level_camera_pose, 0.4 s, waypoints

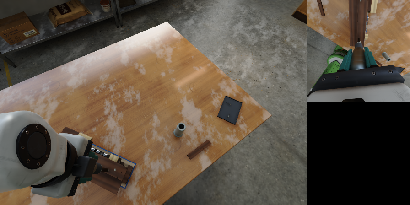R -158 373 24, -1 100 0, 15 0 99, 34. Base. Head -8 62. Camera 710, 0 88 47, 100 0 0
R461593256499600500515500599034 B500500500 E500500

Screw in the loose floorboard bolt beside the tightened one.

R461594256499600500515500599000
